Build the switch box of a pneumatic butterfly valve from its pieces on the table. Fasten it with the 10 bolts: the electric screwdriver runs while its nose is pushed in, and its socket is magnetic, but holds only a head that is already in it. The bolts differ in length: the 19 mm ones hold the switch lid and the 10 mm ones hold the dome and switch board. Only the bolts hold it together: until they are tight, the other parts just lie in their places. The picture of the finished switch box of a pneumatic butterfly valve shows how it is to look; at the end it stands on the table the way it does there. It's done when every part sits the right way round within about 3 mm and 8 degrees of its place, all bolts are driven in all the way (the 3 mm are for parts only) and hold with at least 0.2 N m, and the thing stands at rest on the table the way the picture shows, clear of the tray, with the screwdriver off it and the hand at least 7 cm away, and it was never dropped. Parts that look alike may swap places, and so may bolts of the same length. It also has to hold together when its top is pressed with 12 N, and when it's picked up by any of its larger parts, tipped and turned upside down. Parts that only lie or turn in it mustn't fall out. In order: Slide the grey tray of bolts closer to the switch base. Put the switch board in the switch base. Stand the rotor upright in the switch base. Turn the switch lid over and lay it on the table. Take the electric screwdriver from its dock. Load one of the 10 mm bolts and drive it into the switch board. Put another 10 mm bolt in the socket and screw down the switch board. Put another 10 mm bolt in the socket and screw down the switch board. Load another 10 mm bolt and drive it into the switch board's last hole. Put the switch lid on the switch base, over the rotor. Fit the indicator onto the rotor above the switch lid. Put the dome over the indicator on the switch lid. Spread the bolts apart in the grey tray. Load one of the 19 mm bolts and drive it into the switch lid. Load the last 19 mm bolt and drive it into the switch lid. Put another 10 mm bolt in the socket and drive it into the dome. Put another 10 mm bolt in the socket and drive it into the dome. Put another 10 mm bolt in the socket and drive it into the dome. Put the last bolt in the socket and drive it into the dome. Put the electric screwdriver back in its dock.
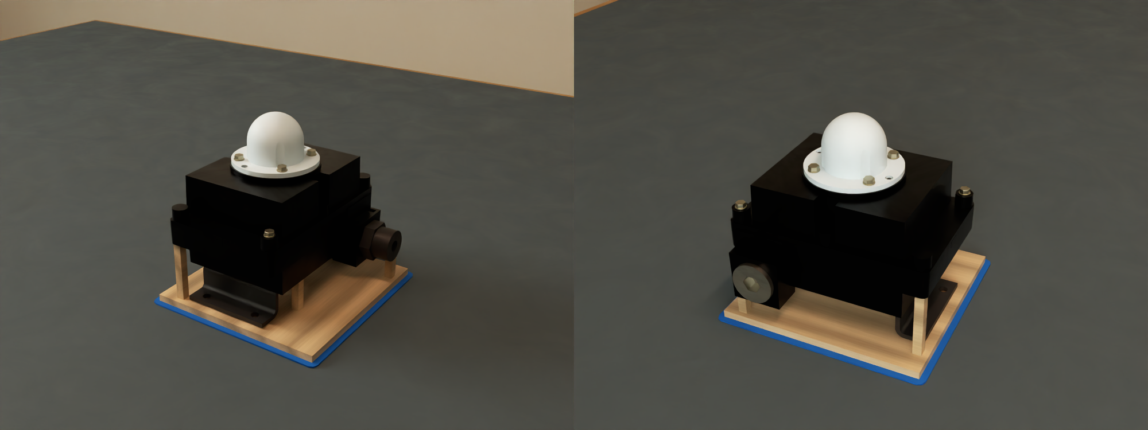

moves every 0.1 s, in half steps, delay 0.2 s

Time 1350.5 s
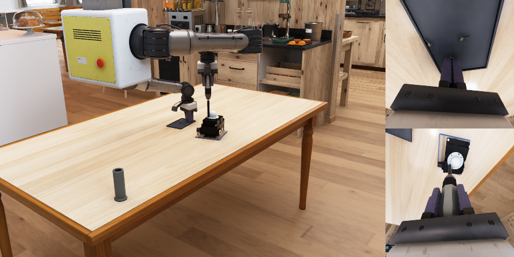C521 R510622725502600501600498500031e552561654 L487686781505600504442499582001e412615748

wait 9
Re481658477
Le502496504
hold
hold
hold
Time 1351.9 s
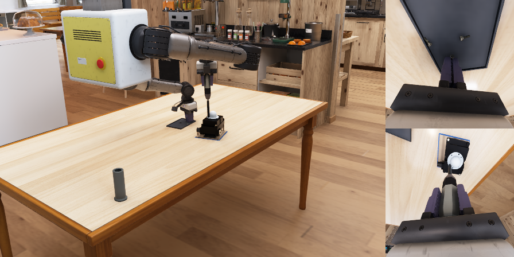C521 R510622725503600501600497500031e550576653 L487686781505600504442500582001e412615748

hold
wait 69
L500494496500502500500
L500482494500506498500
L498470494506522494500
L496464492512540488500
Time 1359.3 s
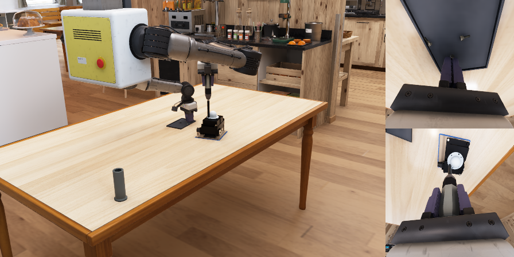C521 R510622725502600501600498499031e549580651 L487685781505600504443499582001e412614749

R498508498 L494470488522558485500
R498502498 L495478482529572481500
R500490498 L493486480535578481500
R500476498 L493488480541578483500
R498456500 L495490482546578485500
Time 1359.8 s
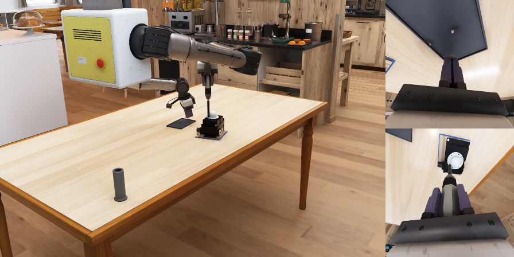C521 R510621725502600501600498499031e549580651 L488678779519597514478490597001e399616754

R496438506 L499488480548576488500
R483444521 L499486484552572490500e457486523
R465458537 L497486484556570492500
R442480556 L495486484562566494500
R430494572 L493486482564562496500
